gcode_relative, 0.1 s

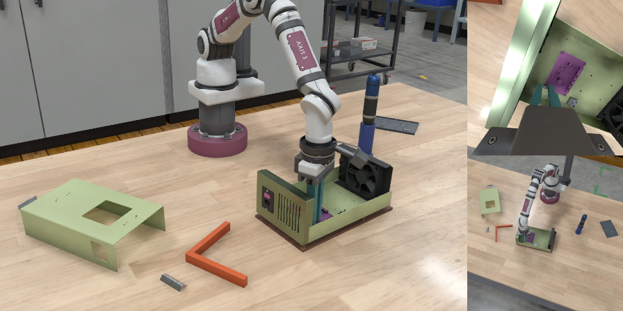R 479 -32 39, 0 3 -100, -43 90 3, 12. Camera 1120 -579 583, -78 44 -44, 49 87 0

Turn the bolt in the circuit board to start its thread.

G91 G1 X0.0 Y0.0 Z0.0 A0.0 B0.0 C0.0 S0.0
